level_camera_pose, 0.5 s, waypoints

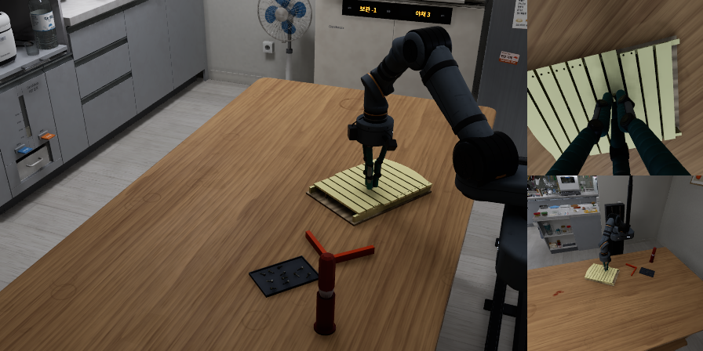R 289 887 1520, 1 100 -2, -44 -1 -90, 9. Base. Camera 945, -1 49 87, 100 2 0
R572722630501600498456499410009 B500500500

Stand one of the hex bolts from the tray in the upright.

R574724631501600498456499410007
